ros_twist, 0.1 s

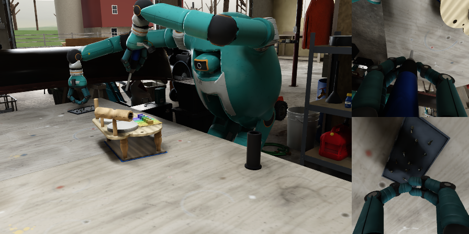R 542 -493 41, 0 -1 -100, -67 75 -1, 0, tips 0 -6 128, 12 4 130, -12 4 130. L 477 -70 252, -2 -49 -87, 97 19 -13, 17, tips 0 18 145, 12 -17 146, -12 -16 147. Base. Camera 1105 1008 383, -59 -76 -26, -79 62 -3

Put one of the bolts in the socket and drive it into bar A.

right_twist: {linear: {x: 0.002, y: -0.025, z: 0.020}, angular: {x: 0.00, y: 0.00, z: -0.51}}
right_gripper: {position: 0.000}
right_thumb: {thumb_x: 0.000, thumb_y: 0.000, thumb_z: 0.000}
right_index: {index_x: 0.000, index_y: 0.000, index_z: 0.000}
right_middle: {middle_x: 0.000, middle_y: 0.000, middle_z: 0.000}
left_twist: {linear: {x: 0.000, y: 0.000, z: 0.000}, angular: {x: 0.00, y: 0.00, z: 0.00}}
left_gripper: {position: 0.003}
left_thumb: {thumb_x: 0.000, thumb_y: 0.000, thumb_z: 0.000}
left_index: {index_x: 0.000, index_y: 0.000, index_z: 0.000}
left_middle: {middle_x: 0.000, middle_y: 0.000, middle_z: 0.000}
cmd_vel: {linear: {x: 0.000, y: 0.000}, angular: {z: 0.00}}
